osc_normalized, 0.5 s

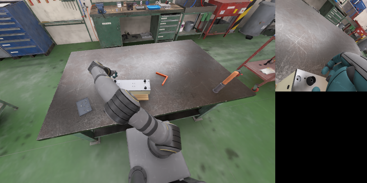R 522 227 938, 0 0 -100, 77 -64 0, 18, tips 13 18 90, 14 61 92, 5 36 62. Base. Camera 12 145 1445, 58 -12 -81, -20 -98 0

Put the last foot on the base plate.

[-0.210, 0.089, 0.049, -0.003, 0.001, 0.206, 0.55, 0.000, 0.000, 0.000, 0.000, 0.000, 0.000, 0.000, 0.000, 0.000, 0.000, 0.000, 0.000]
